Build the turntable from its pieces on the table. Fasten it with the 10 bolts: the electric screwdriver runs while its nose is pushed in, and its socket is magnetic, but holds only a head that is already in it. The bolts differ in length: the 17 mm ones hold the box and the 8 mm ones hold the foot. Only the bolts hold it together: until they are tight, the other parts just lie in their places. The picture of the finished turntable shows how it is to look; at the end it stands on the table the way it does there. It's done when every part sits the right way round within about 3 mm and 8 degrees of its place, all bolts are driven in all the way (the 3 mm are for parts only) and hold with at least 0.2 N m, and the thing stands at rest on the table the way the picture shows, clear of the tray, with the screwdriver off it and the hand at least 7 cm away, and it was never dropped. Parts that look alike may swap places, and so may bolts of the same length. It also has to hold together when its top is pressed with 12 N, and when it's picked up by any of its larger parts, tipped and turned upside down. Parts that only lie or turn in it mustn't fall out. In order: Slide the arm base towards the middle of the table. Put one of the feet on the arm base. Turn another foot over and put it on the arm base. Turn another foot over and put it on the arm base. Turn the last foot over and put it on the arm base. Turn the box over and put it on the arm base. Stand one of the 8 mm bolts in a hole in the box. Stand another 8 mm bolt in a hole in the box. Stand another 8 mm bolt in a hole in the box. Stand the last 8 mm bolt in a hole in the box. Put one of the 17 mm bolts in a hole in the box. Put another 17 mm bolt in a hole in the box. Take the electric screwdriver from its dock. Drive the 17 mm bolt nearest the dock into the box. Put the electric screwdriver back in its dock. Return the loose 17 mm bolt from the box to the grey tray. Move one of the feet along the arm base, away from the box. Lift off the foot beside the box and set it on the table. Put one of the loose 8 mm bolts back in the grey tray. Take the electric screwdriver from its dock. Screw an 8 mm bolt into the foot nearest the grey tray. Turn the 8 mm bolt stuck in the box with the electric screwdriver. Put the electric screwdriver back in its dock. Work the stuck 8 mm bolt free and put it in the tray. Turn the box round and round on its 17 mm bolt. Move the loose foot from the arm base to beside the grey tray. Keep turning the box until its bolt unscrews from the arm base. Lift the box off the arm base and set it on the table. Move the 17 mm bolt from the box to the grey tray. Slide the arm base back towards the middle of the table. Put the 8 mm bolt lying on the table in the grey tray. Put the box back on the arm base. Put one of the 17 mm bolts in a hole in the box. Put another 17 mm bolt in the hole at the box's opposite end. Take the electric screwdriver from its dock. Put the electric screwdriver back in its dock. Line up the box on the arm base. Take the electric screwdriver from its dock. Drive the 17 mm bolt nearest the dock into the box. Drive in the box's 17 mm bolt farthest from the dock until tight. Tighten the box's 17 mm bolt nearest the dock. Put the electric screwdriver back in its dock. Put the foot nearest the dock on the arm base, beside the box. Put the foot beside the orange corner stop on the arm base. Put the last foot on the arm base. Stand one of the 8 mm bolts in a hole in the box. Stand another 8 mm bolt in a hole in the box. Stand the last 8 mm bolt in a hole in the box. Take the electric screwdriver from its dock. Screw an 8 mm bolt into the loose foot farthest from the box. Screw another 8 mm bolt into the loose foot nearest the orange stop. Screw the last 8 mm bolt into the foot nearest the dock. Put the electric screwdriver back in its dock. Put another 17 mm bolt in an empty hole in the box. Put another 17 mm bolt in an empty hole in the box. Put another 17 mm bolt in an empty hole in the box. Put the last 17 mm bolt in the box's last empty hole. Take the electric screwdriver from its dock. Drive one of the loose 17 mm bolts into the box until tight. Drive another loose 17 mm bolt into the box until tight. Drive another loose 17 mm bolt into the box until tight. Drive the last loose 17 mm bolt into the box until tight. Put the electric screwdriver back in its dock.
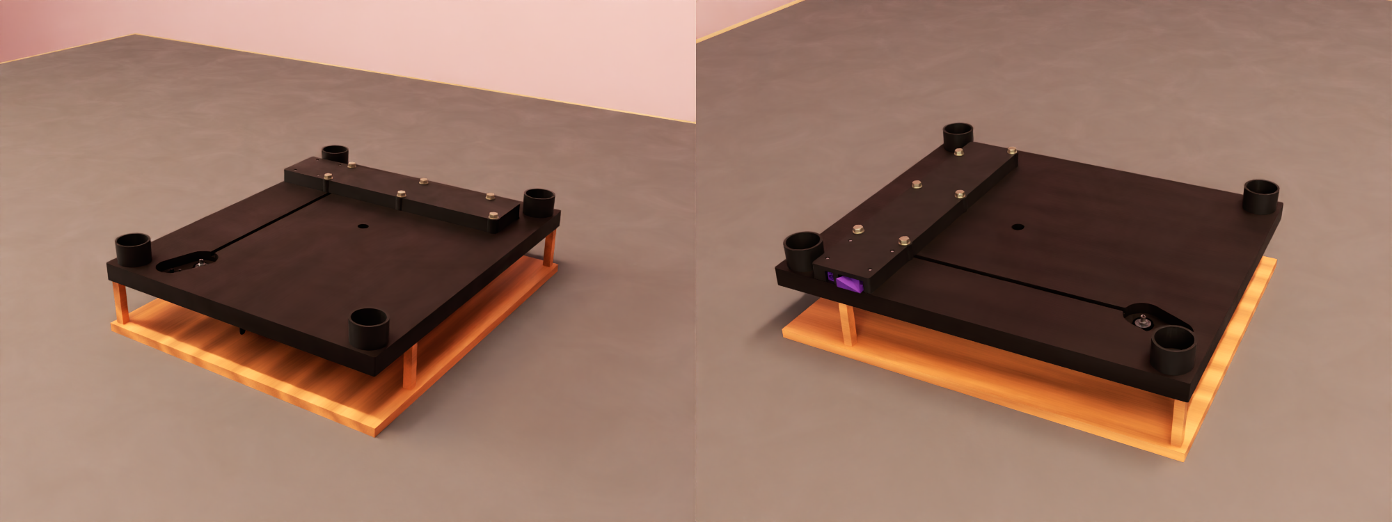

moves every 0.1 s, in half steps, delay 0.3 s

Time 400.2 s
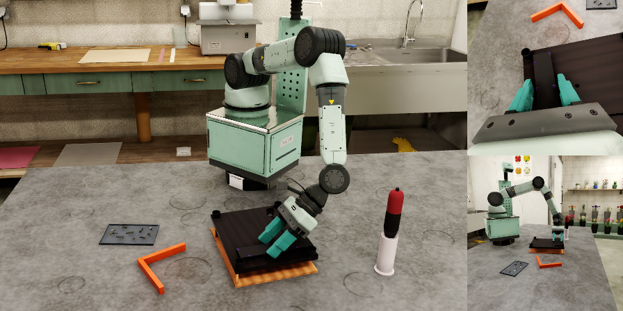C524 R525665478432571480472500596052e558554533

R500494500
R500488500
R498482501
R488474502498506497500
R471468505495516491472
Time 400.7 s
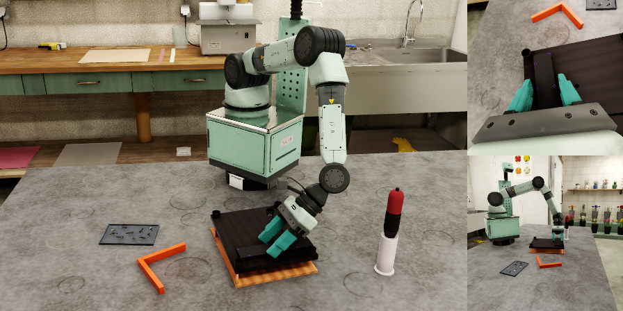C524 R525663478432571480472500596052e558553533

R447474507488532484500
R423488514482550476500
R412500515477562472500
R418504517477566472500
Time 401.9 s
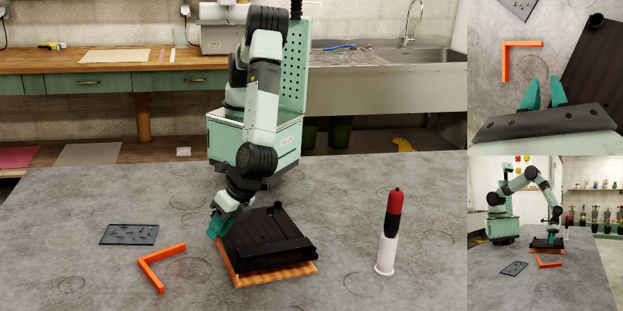C524 R490659484463592511574522564024e521541528

R441502510493574483500
R439502509494572485500
R436504509497572486500
R434504509498572485500
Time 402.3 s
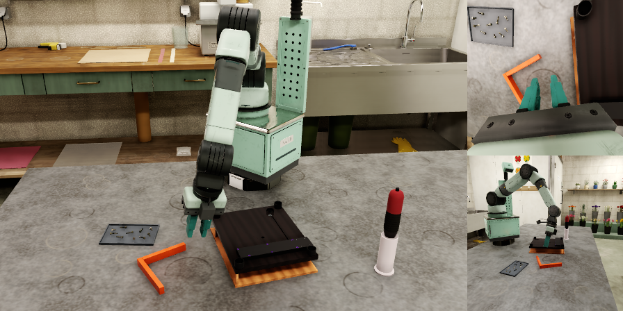C524 R479660487483597519598514516024e504542528

R428502511501574486500
R424502511502570487500
R421502510503560489500
R431502509504546491500
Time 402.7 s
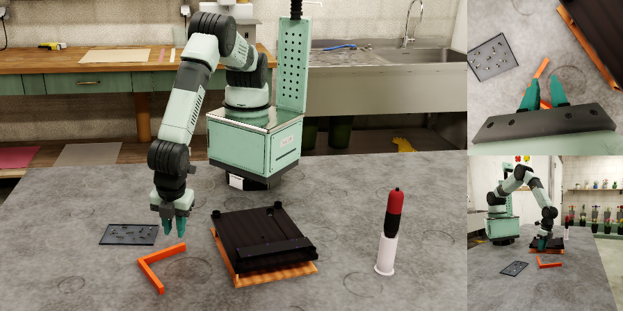C524 R463660489506597522591504459024e489546529

R456500504503528494500
R480502502501512497500
hold
hold
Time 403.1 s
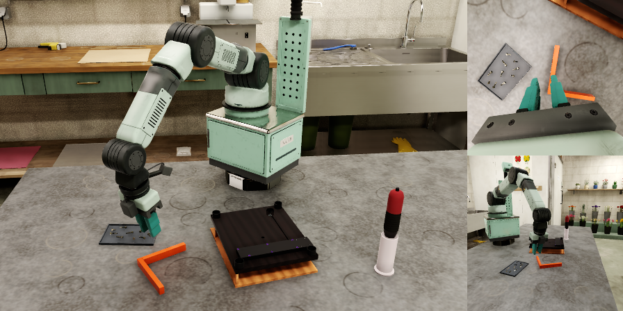C524 R452660490517596521576500435024e477553531

hold
hold
hold
hold
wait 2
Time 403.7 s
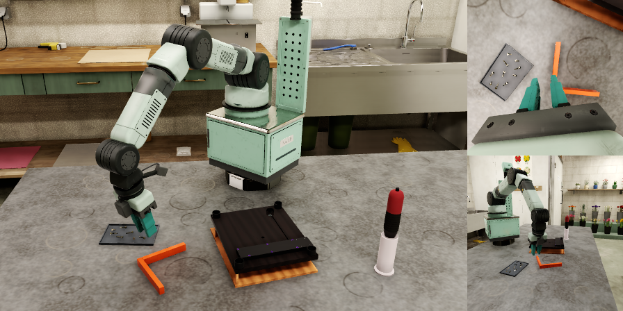C524 R451661490517596520575500434024e477553531

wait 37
R500496500
R500488500
R500480504499506498500
R500480516494520497500
R499484526488538495508
R500500532485556490500e474460535
R501512530485566486500
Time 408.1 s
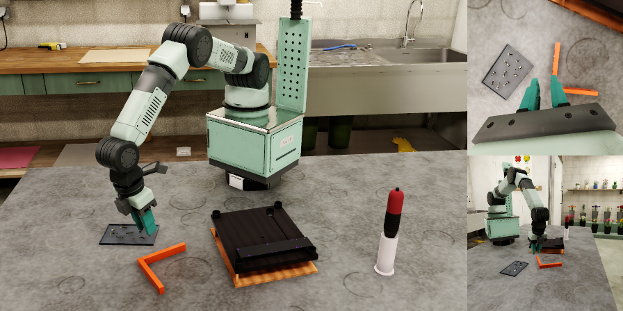C524 R451658491519596519573499432024e476549533

R498518529485572481500
R498516524485572477500
R497518523487568473500
R497516523490566469500
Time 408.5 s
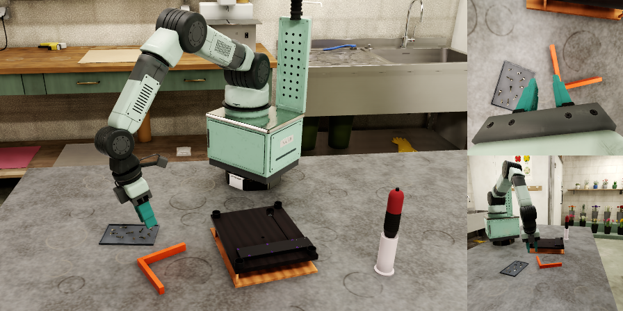C524 R452658497530595499540487409032e469542541

R497516523491566464500
R494514522492564461500
R490514524493562458500
R490516526495560455500
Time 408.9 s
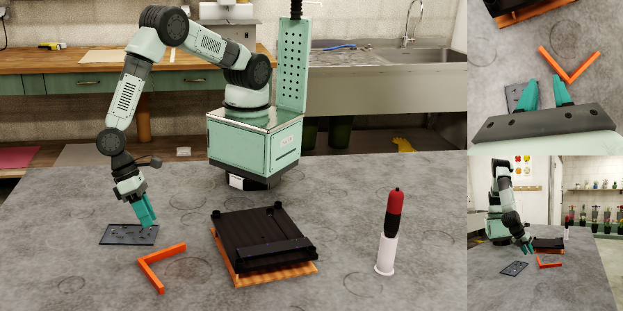C524 R451662501541587473488476404032e455543552

R491520528496556452500
R492526530496550452500
R491530525495538459500
R494530517496524472500
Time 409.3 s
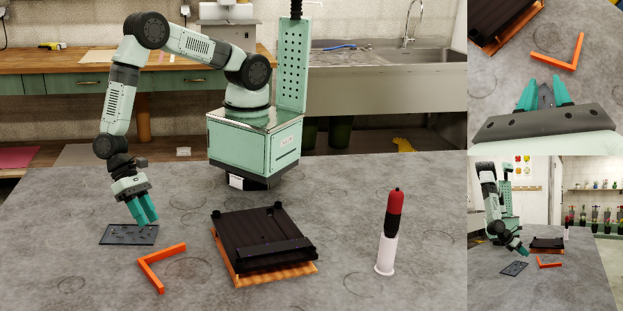C524 R449666507549569447437486423032e442551565

R496520509499512487500
R499506503500504496500
hold
hold
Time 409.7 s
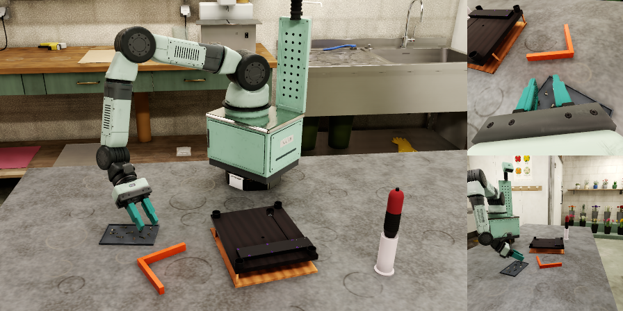C524 R447671511551557436422500438032e434561573

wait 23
R501504502500502500482
R500514504500508500500
R499522507500510500500
R498522505
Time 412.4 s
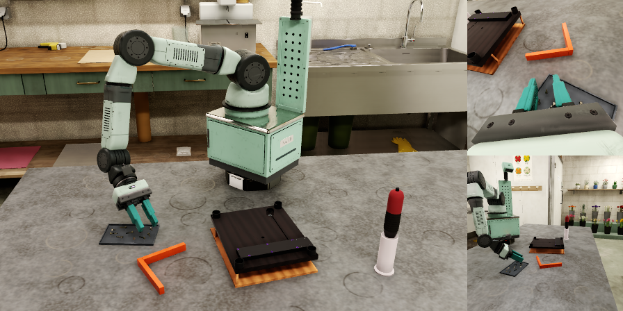C524 R447671511551557435421500438032e434561573

R498518501
R500512500
R500506500
hold
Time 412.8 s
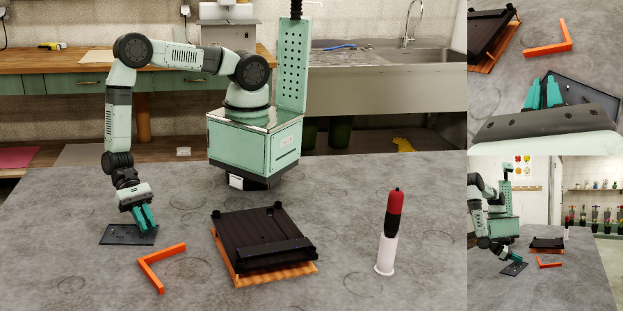C524 R447675512548557433419500442014e432565574

R500500500500502500486
hold
R500500500500500500500
hold
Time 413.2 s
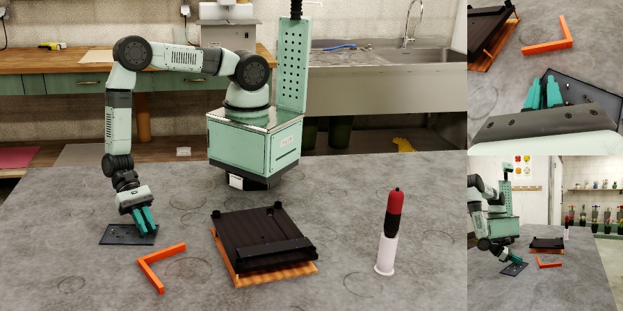C524 R447676512548557433419500442014e432566574

hold
hold
hold
hold
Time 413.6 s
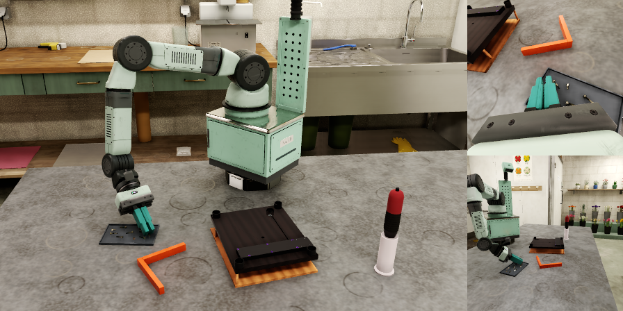C524 R447676512548557433418500442006e432566574

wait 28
R500498500
R500490500
R502478499
R505460497498496505500
R512442498498488513500
R524426493497478523500
R538414490495468532500
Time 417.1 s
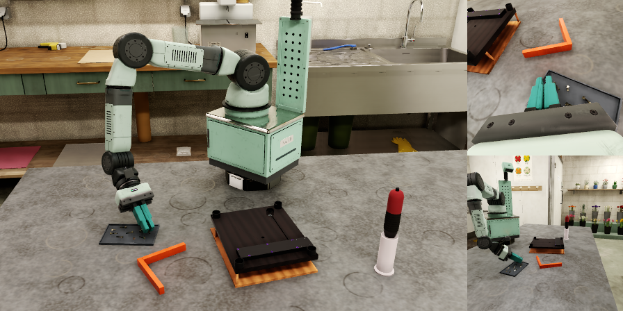C524 R448670511547558433419498441006e433561575

R556414485493460541500
R571424483491454544500
R581446482490450547500
R590464481489446550500
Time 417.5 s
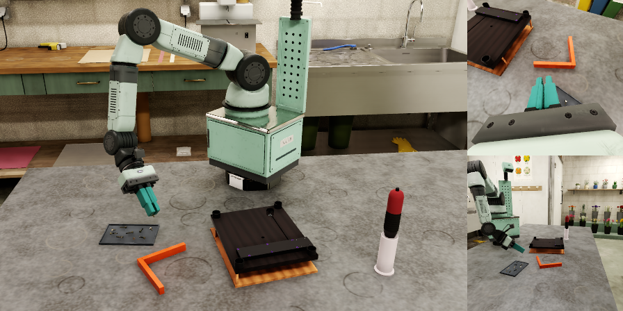C524 R455655510547565441435480427006e442542573

R594476479488444548500
R594484479488442548500
R589490482489442545500
R586494481491442544500
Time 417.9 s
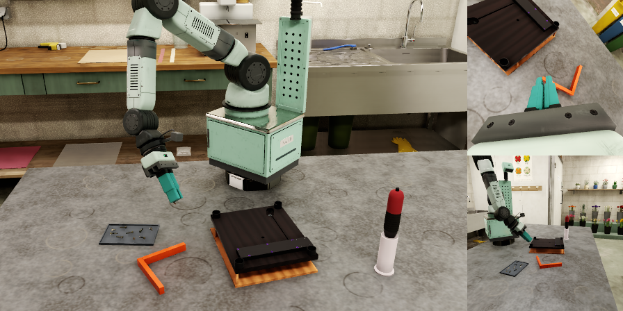C524 R473647506542577452477457412006e455528569

R586498481489440545500
R581500482488440544500
R582500483490438543500
R581500482490440543500
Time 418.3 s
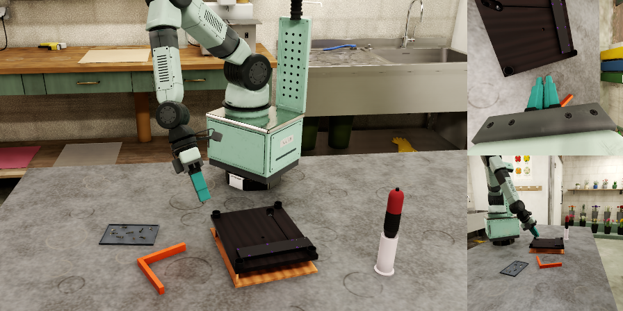C524 R494646502532587462536452420006e464523563

R583502481490440540500
R588502478490438540500
R588502478490438540500
R585504480492442539500
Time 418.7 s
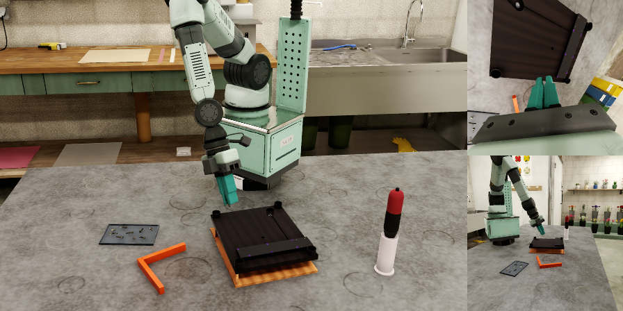C524 R508646498523592467574462444006e479520554

R582508479492448534500
R585514475493450532500
R581528480495456528500
R577538482496460525500
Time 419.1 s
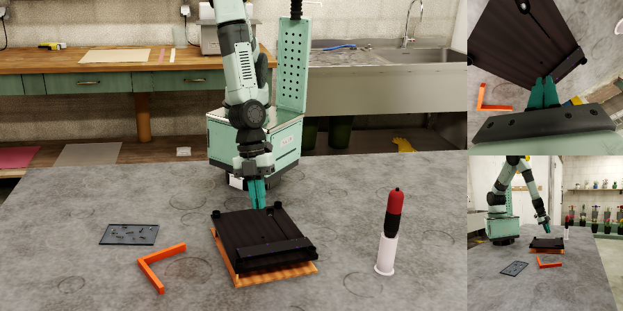C524 R526647494511594468597483483006e508518546

R555544487496472518500e565538473
R535542492497482511500
R514526497498492505500
hold
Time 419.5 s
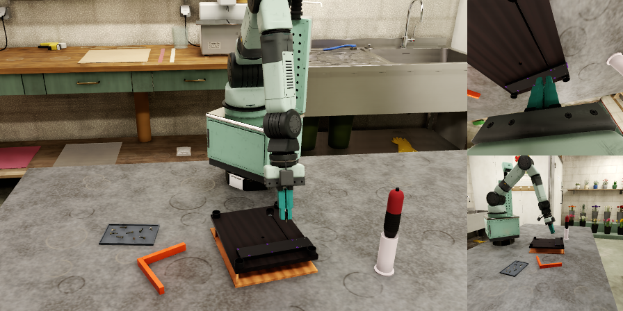C524 R541654490503594467599500511006e530524541

hold
hold
hold
hold
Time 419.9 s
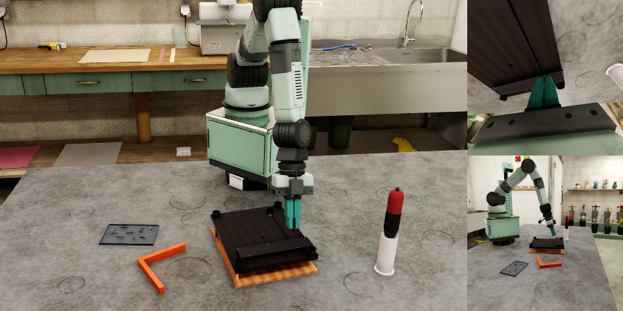C524 R542657490502594467599503515006e531526539

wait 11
R499506498
R496518497500498500500
R496528497502496499500
R497528499
R500520500
R500512500
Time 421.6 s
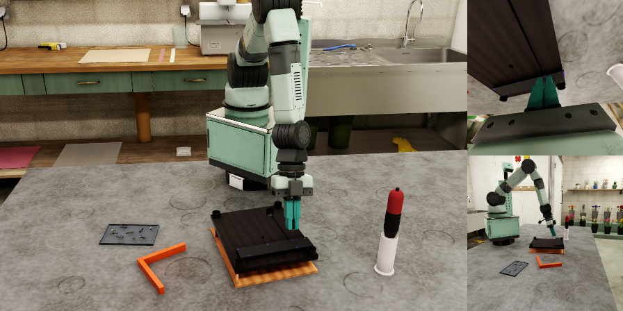C524 R542659490503594467599503515006e528529536

R500508500
hold
hold
hold
